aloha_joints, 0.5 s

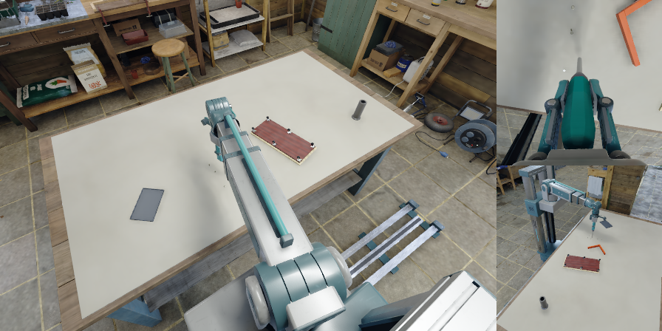R joints 13 87 53 53 0 -88 -27, 599 -123 157, -2 1 -100, 25 -97 -1, 28. Torso joints 680. Base. Camera 18 130 902, 51 -33 -79, -54 -84 0
[0.223, 1.524, 0.053, 0.053, 0.009, -1.534, -0.478, 0.29, 0.680, 0.000, 0.000, 0.000]

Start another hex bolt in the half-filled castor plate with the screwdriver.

[0.219, 1.514, 0.052, 0.052, 0.009, -1.524, -0.475, 0.00, 0.680, 0.000, 0.000, 0.000]
